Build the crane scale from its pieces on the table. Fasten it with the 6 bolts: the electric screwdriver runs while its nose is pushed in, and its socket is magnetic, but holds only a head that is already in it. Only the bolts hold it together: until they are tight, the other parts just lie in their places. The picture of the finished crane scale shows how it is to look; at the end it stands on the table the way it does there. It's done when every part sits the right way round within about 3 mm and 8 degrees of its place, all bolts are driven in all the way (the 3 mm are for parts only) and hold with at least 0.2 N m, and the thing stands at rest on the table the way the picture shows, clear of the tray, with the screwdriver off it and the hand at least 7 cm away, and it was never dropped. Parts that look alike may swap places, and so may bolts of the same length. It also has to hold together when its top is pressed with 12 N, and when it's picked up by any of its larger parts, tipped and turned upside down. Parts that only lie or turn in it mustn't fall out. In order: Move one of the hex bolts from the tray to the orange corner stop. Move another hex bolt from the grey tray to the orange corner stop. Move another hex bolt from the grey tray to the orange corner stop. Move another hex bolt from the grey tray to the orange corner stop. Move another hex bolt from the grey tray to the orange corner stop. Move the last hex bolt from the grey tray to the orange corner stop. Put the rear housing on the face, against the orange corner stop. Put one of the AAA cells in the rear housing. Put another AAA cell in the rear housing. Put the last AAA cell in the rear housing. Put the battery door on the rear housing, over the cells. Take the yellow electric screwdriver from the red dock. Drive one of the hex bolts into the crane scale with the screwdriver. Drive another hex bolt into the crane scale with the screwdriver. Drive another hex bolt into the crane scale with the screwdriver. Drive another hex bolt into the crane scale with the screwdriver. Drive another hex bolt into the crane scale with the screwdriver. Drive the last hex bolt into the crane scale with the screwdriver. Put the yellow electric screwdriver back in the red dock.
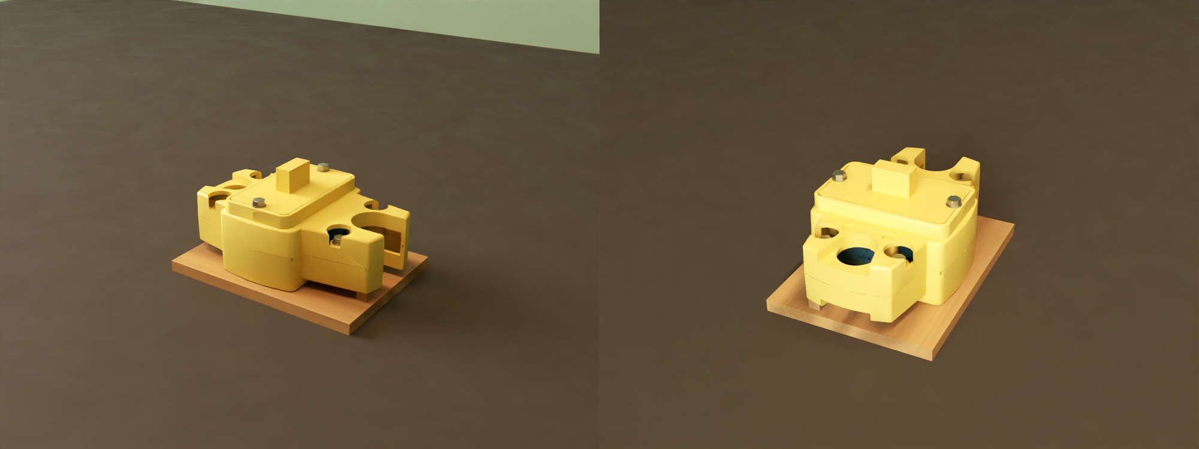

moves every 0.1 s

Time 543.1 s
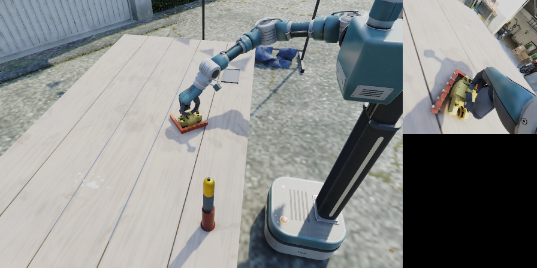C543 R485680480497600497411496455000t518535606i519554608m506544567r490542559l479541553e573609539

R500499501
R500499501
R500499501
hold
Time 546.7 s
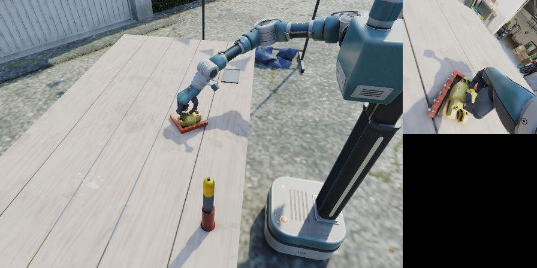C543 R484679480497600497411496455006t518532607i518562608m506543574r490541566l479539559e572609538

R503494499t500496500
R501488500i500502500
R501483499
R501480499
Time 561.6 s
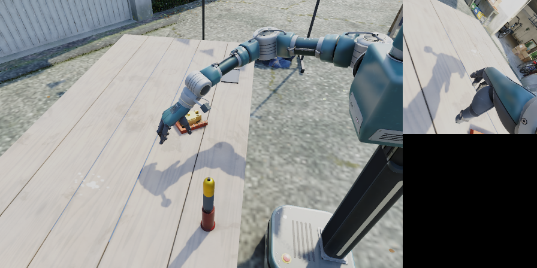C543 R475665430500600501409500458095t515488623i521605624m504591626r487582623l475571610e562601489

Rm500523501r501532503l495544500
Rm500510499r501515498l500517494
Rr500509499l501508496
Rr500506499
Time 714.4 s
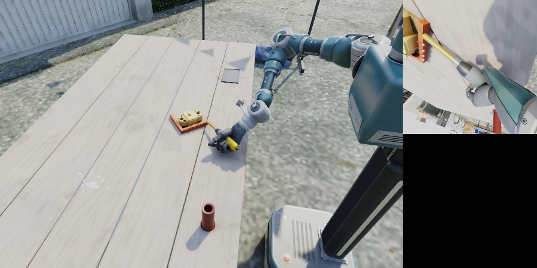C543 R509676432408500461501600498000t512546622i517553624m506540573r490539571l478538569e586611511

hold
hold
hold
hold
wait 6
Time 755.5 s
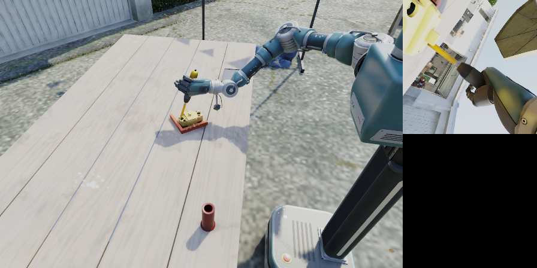C543 R474645493416490553448484416000t512546622i517553624m506540573r490540571l476538569e590605514

R506517499502500504500
hold
hold
hold
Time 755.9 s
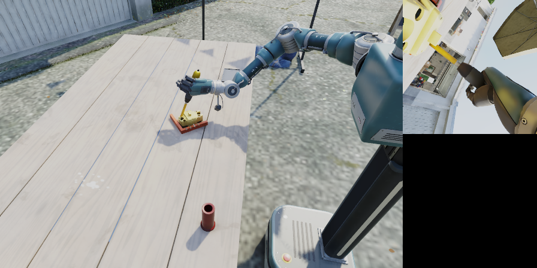C543 R476646494416489553449482416000t512546622i517553624m506540573r490540571l476538568e590606514

hold
hold
R499515497504501500500
R496512495505501498500
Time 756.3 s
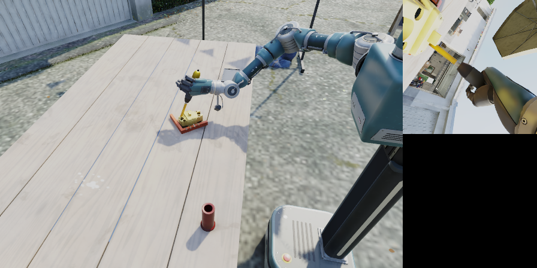C543 R475646494416489553449482416000t512546622i517553624m506540573r490540571l476537568e590606514

R491509493506501495500
R486506492508501491500e490491496
R483504490509500488500
R482502489509500486500
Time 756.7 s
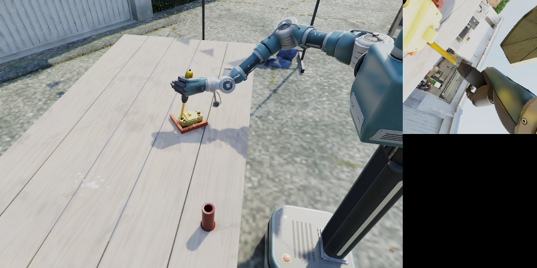C543 R469645491415497552448496415000t512546622i517553624m506540573r490540571l476538568e587601513

R483501489509500486500
R484501490508500488500
R487501492507500490500
R493501495504500494500
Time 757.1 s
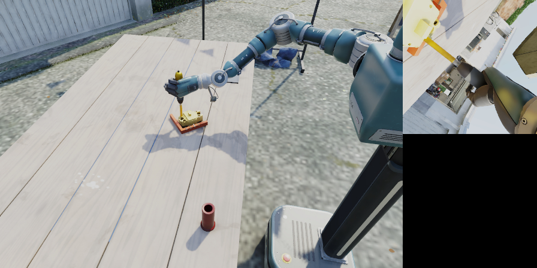C543 R463646488415507552449513415000t512546622i517553624m506540573r490540571l477538568e582595511

hold
hold
R501502499
R501509499
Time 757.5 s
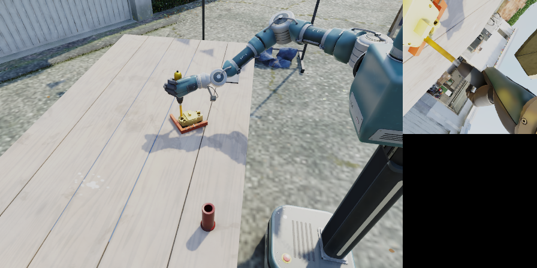C543 R462646488415508552449513415000t512546622i517553624m506540573r490540571l477538568e581594510

R501515498
R501513499501500500500
R502512499
hold
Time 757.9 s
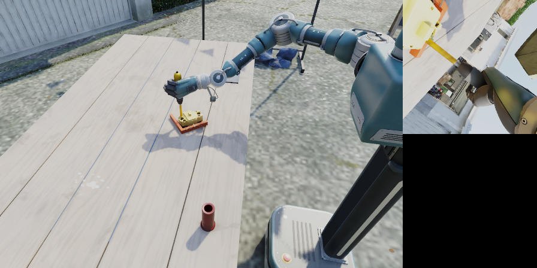C543 R462647488415509552449513415000t512546622i517553624m506540573r490540571l477538568e581596510

hold
hold
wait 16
R504511499502500503500
R506512500501500505500
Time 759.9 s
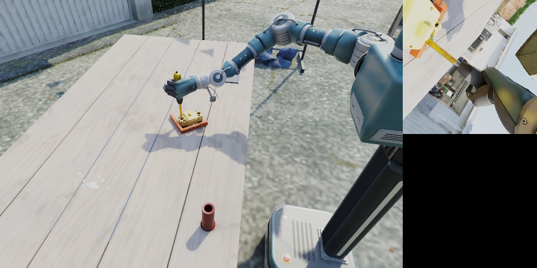C543 R462647488415510553449513415000t512546622i517553624m506540573r490540571l476538568e580595510

R510512502500500507500
R514512503499500510500
R517512504498500513500
R517513505498500513500e510520503
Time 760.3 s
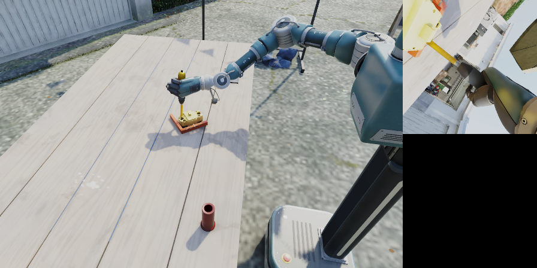C543 R466646490415504553447504415000t512546621i517553624m506540573r490540571l476538568e585600512

R515514504499500512500
R512515502500500510500
R510516500501500507500
R507516500502500505500
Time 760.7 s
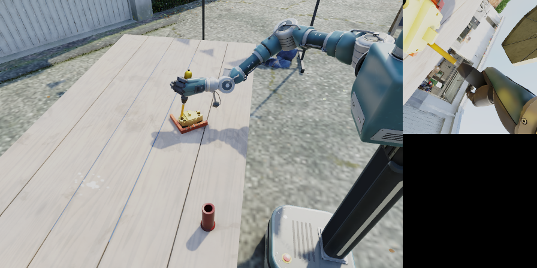C543 R470646491415497553447494415000t512546621i517553624m506540573r490540571l476538568e587603513

R506516499
hold
hold
hold
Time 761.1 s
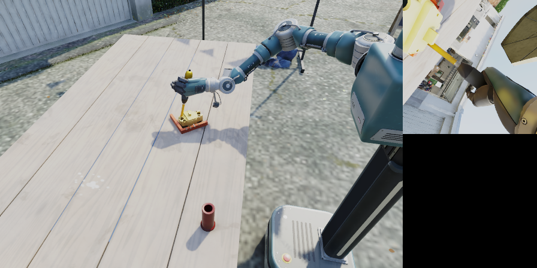C543 R470646491415497553447493415000t512546621i517553624m506540573r490540571l476538568e588603513

R505516499503499504500
R506516500502499505500
R507516500502500505500
R507516500502500505500
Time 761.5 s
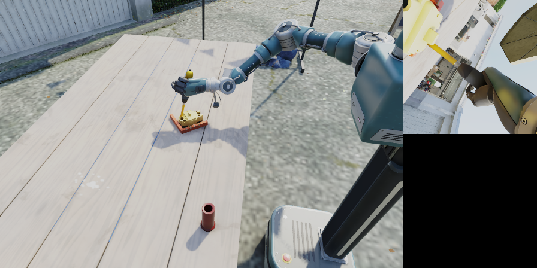C543 R470646492415496553448492415000t512546621i517553624m506540573r490540571l476538568e588603513

R507515500502500505500
R507515500
R507515500502500505500
hold
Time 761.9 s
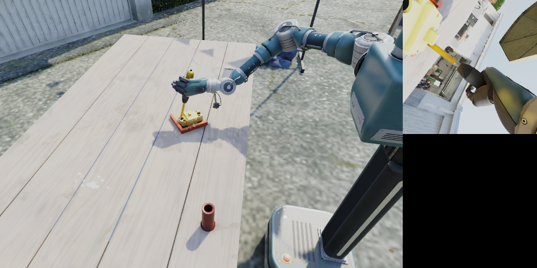C543 R471646492416495553447490416000t512546621i517553624m506540573r490540571l476538568e588604513

hold
R506515499503499504500
hold
hold
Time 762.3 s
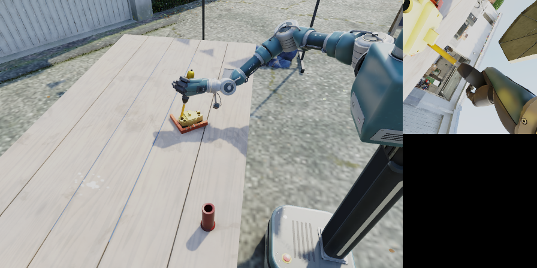C543 R471646492416494553447490416000t512546621i517553624m506540573r490540571l476538568e589604514

hold
hold
hold
R506515500502499505500
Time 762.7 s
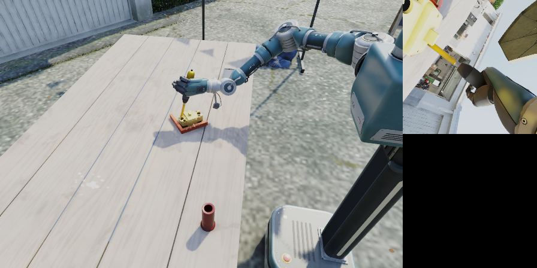C543 R471646492416494553447489416000t512546621i517553624m506540573r490540571l476538568e589604514

R507515500
hold
R506516500503500504500
R506516500
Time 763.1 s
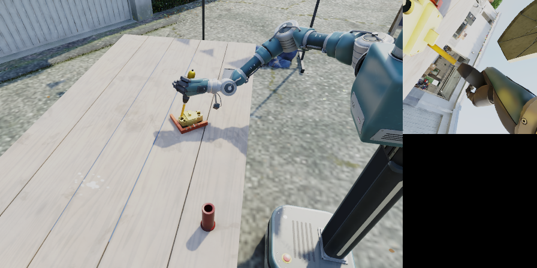C543 R472646492416493553448488416000t512546621i517553624m506540573r490540571l476538568e589604514

hold
R506516500503499504500
hold
hold
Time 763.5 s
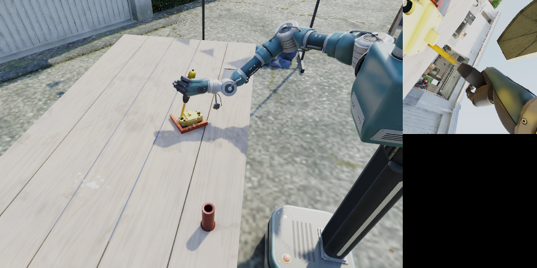C543 R472646492416493553448487416000t512546621i517553624m506540573r490540571l476538568e589605514

hold
hold
R504516499
R505516499503500504500
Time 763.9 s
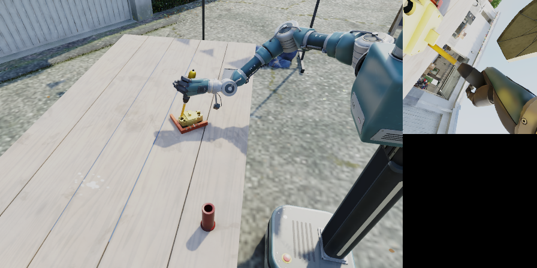C543 R472646493416493553448487416000t511546621i517553624m506540573r490540571l476538568e589605514

R505516500
R506516500502499505500
hold
R506516500
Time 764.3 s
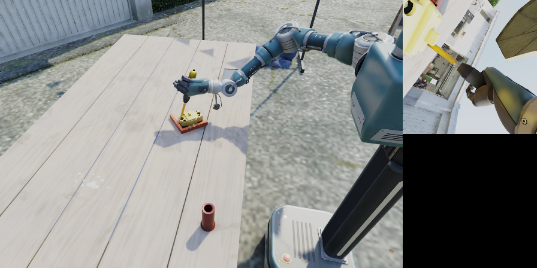C543 R473646493416492553448485416000t511546621i517553624m506540573r490540571l476538568e589605514

R506516499503500504500
R506516499
hold
R505516499
